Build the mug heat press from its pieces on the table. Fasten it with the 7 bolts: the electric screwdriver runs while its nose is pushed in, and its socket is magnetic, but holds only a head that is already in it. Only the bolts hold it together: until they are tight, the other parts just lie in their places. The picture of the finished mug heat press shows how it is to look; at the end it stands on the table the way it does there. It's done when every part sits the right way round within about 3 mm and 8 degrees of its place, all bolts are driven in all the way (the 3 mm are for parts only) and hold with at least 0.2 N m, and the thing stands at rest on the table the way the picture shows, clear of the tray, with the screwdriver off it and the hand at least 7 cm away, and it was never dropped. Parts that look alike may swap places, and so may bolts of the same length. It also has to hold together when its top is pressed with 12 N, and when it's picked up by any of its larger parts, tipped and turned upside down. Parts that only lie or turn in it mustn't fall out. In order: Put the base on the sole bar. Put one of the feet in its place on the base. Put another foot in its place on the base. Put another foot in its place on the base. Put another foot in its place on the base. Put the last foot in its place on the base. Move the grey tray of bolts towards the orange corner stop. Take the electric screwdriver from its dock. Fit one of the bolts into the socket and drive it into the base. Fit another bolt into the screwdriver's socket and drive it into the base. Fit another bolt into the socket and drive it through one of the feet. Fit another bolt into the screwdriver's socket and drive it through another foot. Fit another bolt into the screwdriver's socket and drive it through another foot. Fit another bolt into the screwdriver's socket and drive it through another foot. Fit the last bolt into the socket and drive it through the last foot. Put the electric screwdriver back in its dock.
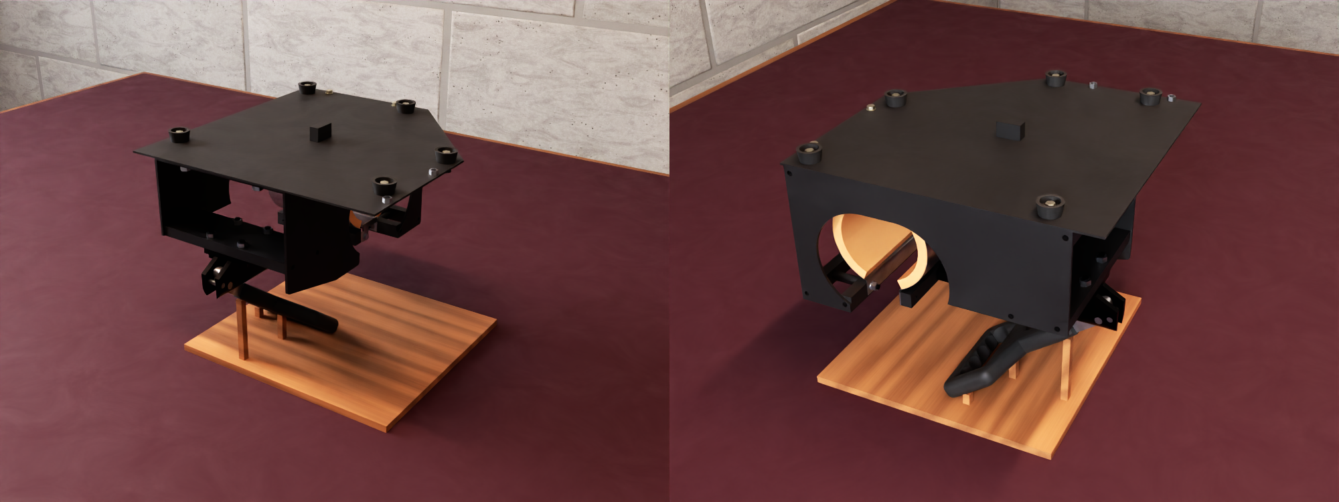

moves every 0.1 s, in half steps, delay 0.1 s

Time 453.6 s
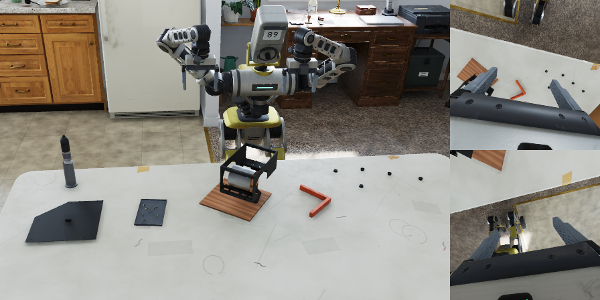C530 R484682686500600500401500487110e449653743 L581682686500600500599500513110e632660724

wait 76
R500494500 L500492500
R500482500e500482500 L500482500e500482500
R500468500e500466500 L500470500e503466500
R500460500e497456500 L500460500e503456500
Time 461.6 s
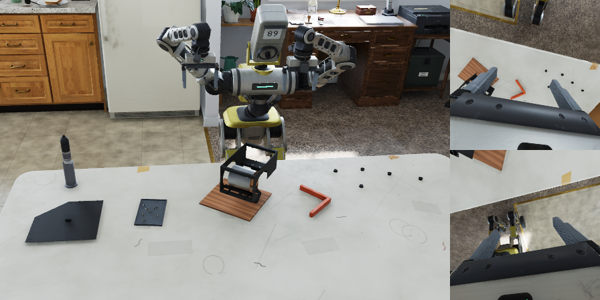C530 R484679686500600500401500487110e449651743 L581680685500600500599500513110e632659724

R500452500e497450500 L500452500e501450498
R500442500e500442500 L500442500e501442498
R500436500e497434500 L500436500e501434498
R500432500e496426499 L500432500e505428497
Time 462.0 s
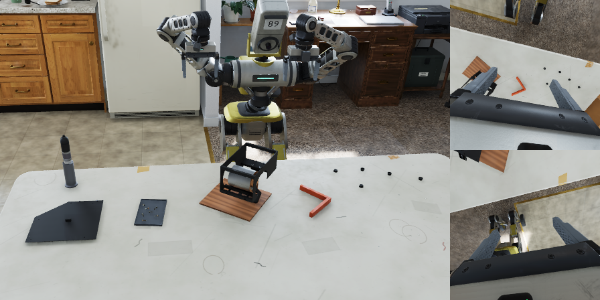C530 R484668686500600500401500487110e449641743 L581668686500600500599500513110e632649724

R500430500e491418498 L500430500e509422492
R500428500e484414497 L500428500e512418489
R500430500e480410496 L498430499e517416483
R500436500e473408495 L497434500e522418477
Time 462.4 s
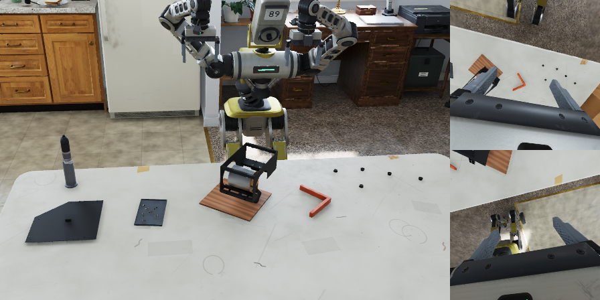C530 R484653686500600500401500487110e452629744 L581653686499600499599501513110e630635726

R500442500e467410496 L498442499e526424472
R501450498e465412494 L498450499e530430468
R501460498e463420495 L498458499e531438466
R501472498e463432495 L498470499e531448466
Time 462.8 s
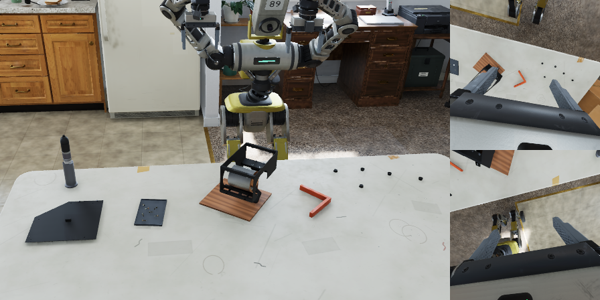C530 R484641686500600500401500487110e453618744 L581641686499600499599501513110e628623728

R500484500e464446496 L498482499e530462468
Re470462495 Le528476474
Re475476495 Le521484481
L500500500
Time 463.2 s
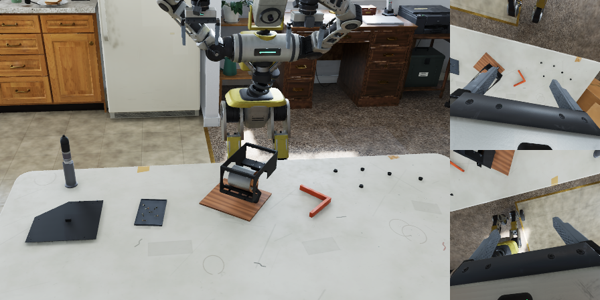C530 R484638686500600500401500487110e450610744 L581638686500600500599500513110e631617725

hold
hold
hold
hold
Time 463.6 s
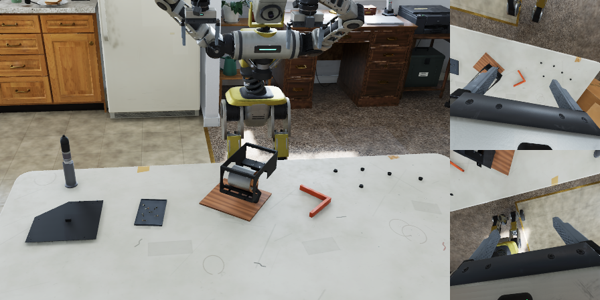C530 R484638686500600500401500487110e448609743 L581638686500600500599500513110e632616724

hold
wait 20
B499500498
R495500503500502500500 L496500499500502500500 B493500489
R483500511500506500500 L483500496500506500500 B483500475
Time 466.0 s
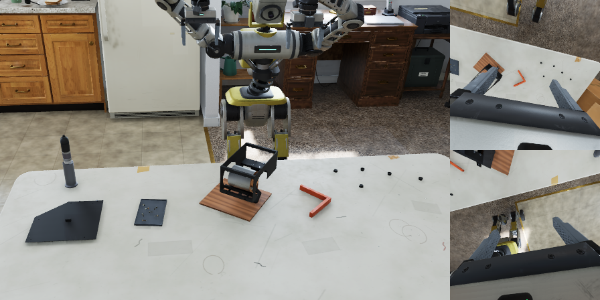C530 R484638687500600500401500487110e448609744 L580638686500600500599500513110e632616724

R467498527500508500500 L464498496500508500500 B472501459
R459498536498512499500 L453498497498512499500 B463502446
R461498537498512499500 L453498497498512499500 B456503436
R467498533500510500500 L462500499500510500500 B453503431
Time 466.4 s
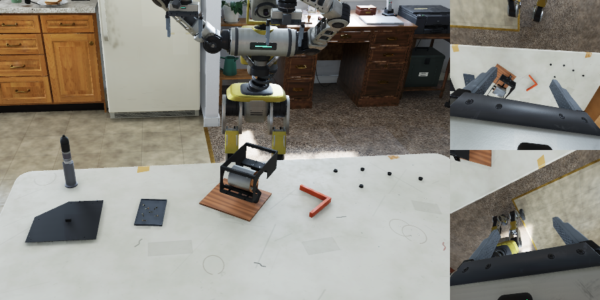C530 R465638715500600500400500508110e440611770 L559638694500600500600500492110e619616724

R478498526502508501500 L473500501499508502500 B452503429
R490500515 L484500500 B453503430
R499500504 L496500499 B456503435
R506500492500498500500 L510500498500498500500 B463502445
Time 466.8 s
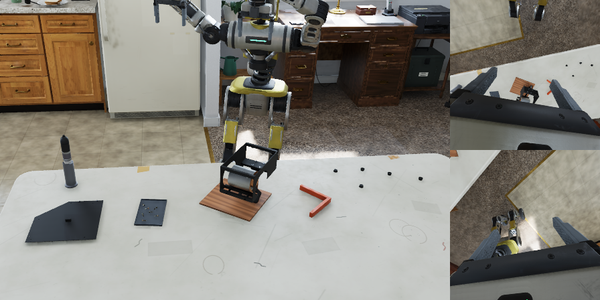C530 R449638760500600500405500533110e437615818 L534638716500600500595500467110e598616732

R515500476500494500500 L525500492500494500500 B472501457
R521500460502492501500 L536502486502490501500 B482501472
R523500451502488501500 L543502484502488501500 B492500487
R522500453500488500500 L542502488501490498500 B499500489
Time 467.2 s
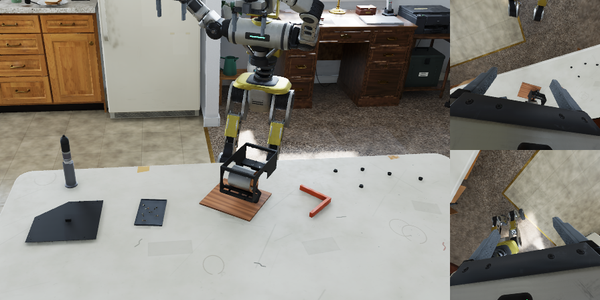C530 R449638778500600500408500539110e444613843 L532638728500600500592500461110e594616738

L522502492501494498500 B501500477
R494502508500502500500 L490500502500502500500 B500500458
R483500538498510499500 L466498513500510500500 B499500444
R483500548498512499500 L459498518498512499500e463492513 B499500438
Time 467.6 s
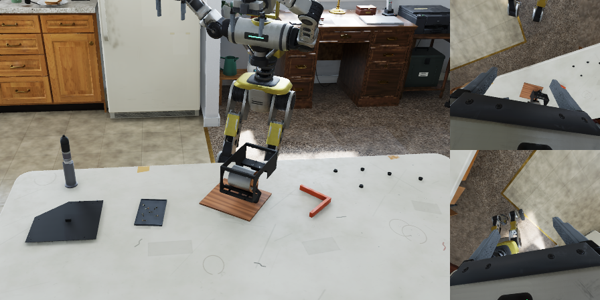C530 R446638784500600501411500545110e446610847 L526638729500600500589501455110e592617734

R487500537500508500500 L470500511500508500500 B500500438
L489500504 B500500444
R504500493 L505502497500500500500 B500500456
R506500471500494500500 L522500487500494500500 B500500474
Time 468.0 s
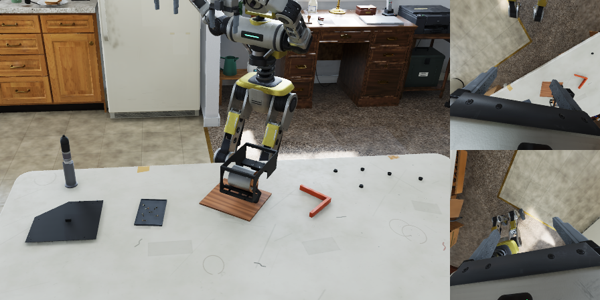C530 R439638810500600500423500564110e451614872 L504638739500600500577500436110e570616732

R509498452500488500500 L536500478500488500500 B502500489
R508500450502488501500 L538500477500488500500 B508500491
R505500470 L522500487 B519499481
R496502502500500500500 L494502500500502500500 B532499467
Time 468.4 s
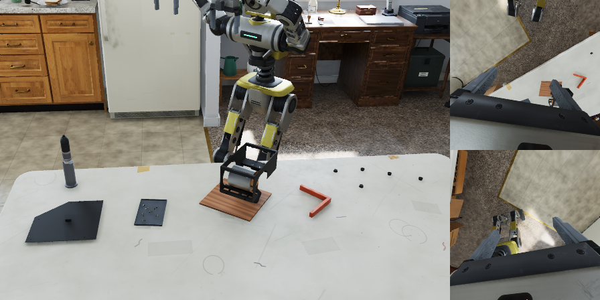C530 R439638805499600501422499562110e454610871 L506638735500600500579500438110e570616727

R490504528498506499500 L473502511500506500500 B543498455
R493502536498510499500 L470502514501508498500 B551498446
R500500534500510500500 L473500516500510500500 B558497439
R502500528501508498500 L480500514500508500500 B563496433
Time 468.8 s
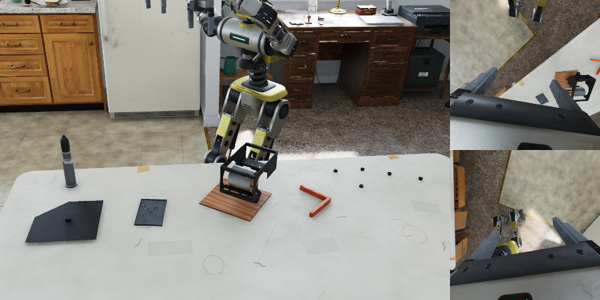C530 R425638812500600499435500576110e450612873 L478638731500600500566500425110e544616715

R502500523501506498500 L483502511500506500500 B566495430
R500500518 L488502511 B566496429
R504500511500502500500 L495500509500502500500 B565496431
R503500503 L502498501 B561496434
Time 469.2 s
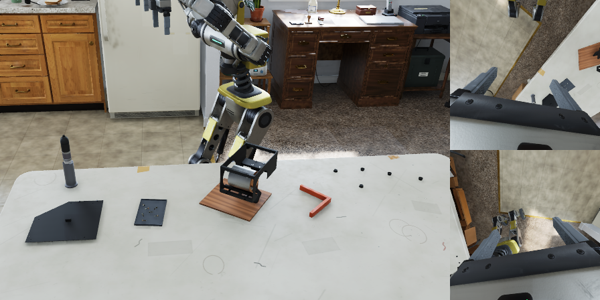C530 R408638823500600500455500589110e444614877 L438638731500600500545500411110e500616701

R497500495500498500500 L504498495 B556496441
R493500489500496500500 L506500492500496500500 B548498449
R493498481500494500500 L512500486500494500500 B539499458
R492498472502492501500 L517498477499492502500 B528499469
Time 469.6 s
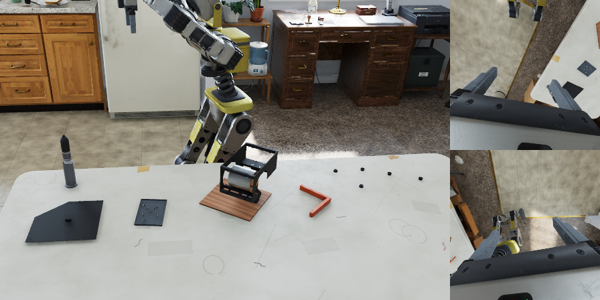C530 R393638829501600500469500595110e439614877 L409638733501600500531500405110e463616694

R487498468502492501500 L518498473499490502500e521496476 B516499482
R484500466500490500500 L519498471500490500500 B506500495
R485498462499488502500 L521498468500490500500 B502500505
R487498460499490502500 L520500467502490501500 B504500513
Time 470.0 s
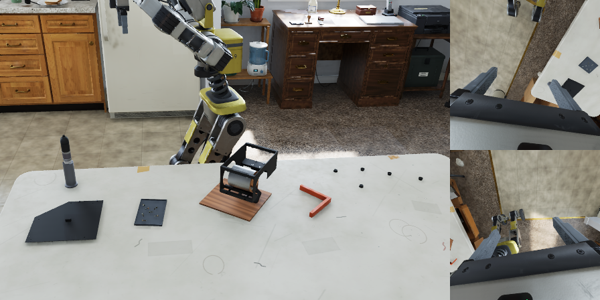C530 R386638824500600500467500594110e434610872 L405638729500600500533500406110e453616689

R486500464500492500500 L516500472500490500500 B508500521
R485502469500492500500 L512502476500492500500 B512501529
R489502470500492500500 L514500478500492500500 B515501536
R493500471500492500500 L515500479501492498500e520496486 B518501543
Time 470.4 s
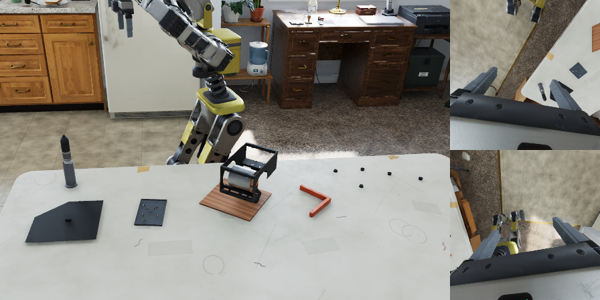C530 R377638807500600500454500589110e423607861 L409638716500600500546500411110e460617680

R493500474500492500500 L514500480501494498500 B520501550
R492500475500494500500 L514500483500494500500 B522501557
R495500475500494500500 L516500484500494500500 B525501563
R499500476500494500500 L514500486500494500500 B527501568
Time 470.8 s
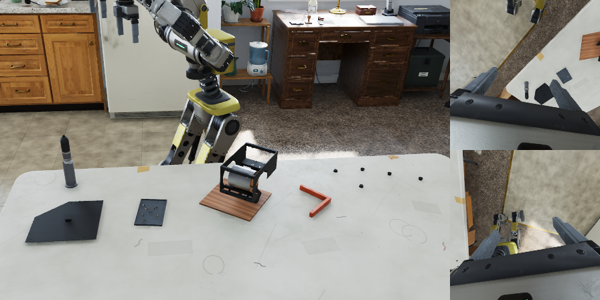C530 R366638779500600500437500578110e403606842 L416638697500600500563500422110e472616670

R500500479500496500500 L512500489500494500500 B528502572
R500500482500496500500 L513500490 B529502576
R501500483499496502500 L514500493500496500500 B531502579
R502500486499496502500 L511500493500496500500e513496500 B532502582
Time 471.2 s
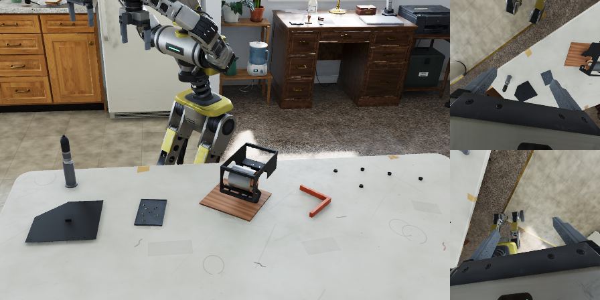C530 R358638741500600500419500559110e380605811 L428638674500600500581500441110e488617661

R502500488 L507500495 B532503583
R504500493500498500500 L508498496500498500500 B532503584
R504500495 B533503584
L503500500 B533502584
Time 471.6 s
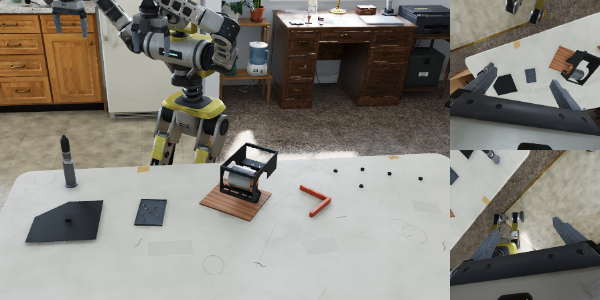C530 R360638700500600500406500535110e364604774 L445638654500600500594500465110e507617657

L499502502 B532502582
R499500504 L497500500 B530502579
R498498509500502500500 L496500502500502500500 B529503576
R495498509 L494500500 B528502573
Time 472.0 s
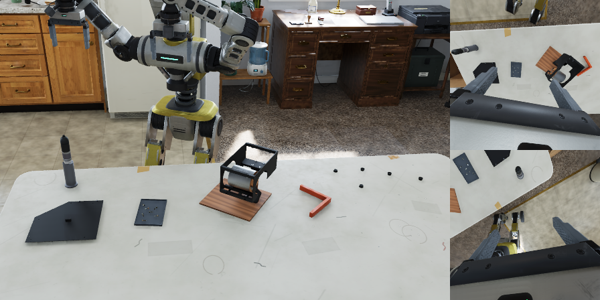C530 R371638665500600500401500512110e357604736 L464638640500600500599500488110e524617657

R494500508500502500500 L490500499500504500500 B527502568
R488502511500504500500 L486500498 B525501563
R486500514500506500500 L483500499500504500500 B522501557
R486498514500506500500 L484498497500506500500 B519501550
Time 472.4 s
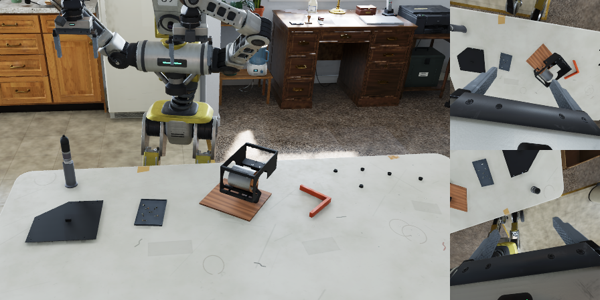C530 R384638639500600500400500494110e357605705 L480638631500600500600500506110e536617660

R484500516500506500500 L484498497498506499500 B517501543
R481500516500506500500 L483500496498506499500 B514500537
R479500516500506500500 L478500495500506500500 B511500530
R477500518500506500500 L475500495500506500500 B508500521
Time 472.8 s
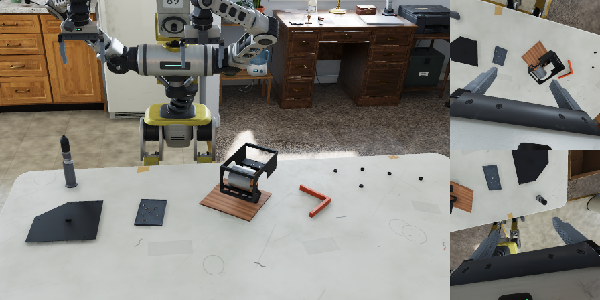C530 R391638627500600500401500487110e358606687 L488638627500600500599500513110e542616662

R479500519500506500500 L477500493500506500500 B505500513
R477498518498508499500 L477500493500508500500
R476500516500506500500 L475500495500508500500
R480500514500506500500 L480500496
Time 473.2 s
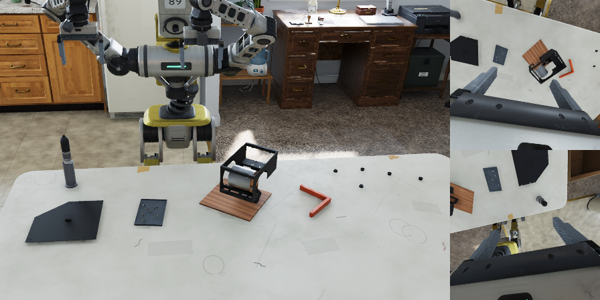C530 R390638626500600500401500488110e357608684 L487638624500600500599500512110e540616661

R491500508 L490500497500502500500
R497500503 L497500497500502500500
hold
R499500502
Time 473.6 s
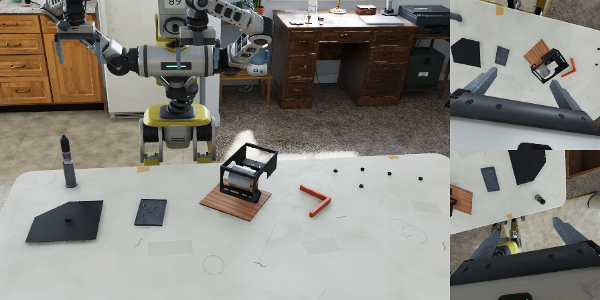C530 R388638628500600500400500490110e354609686 L485638624500600500600500510110e537616660

hold
L500500500
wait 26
R497500500
R493500499498504499500
R484498500498508496500
R474498499497514495500
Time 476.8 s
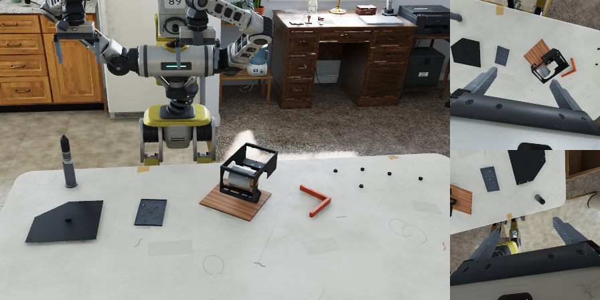C530 R388638628500600500400500491110e354609686 L485638624500600500600500510110e537616660

R466500500495518493500e486508520
R459500499495522490500
R450502500496526489500e479518524
R440506499496530486500
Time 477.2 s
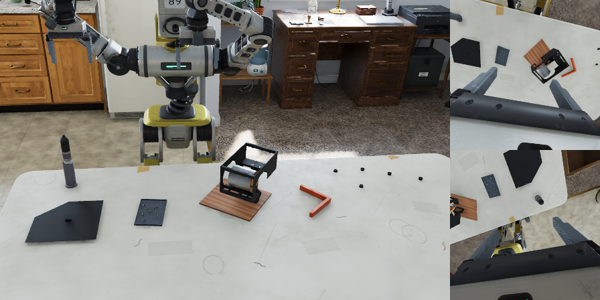C530 R381638628506600496400506504110e350612690 L485638624500600500600500510110e537616660

R435510500494534485500e470528530
R431514502496536483500
R428522505497538479500e469538531
R426532503498540477500
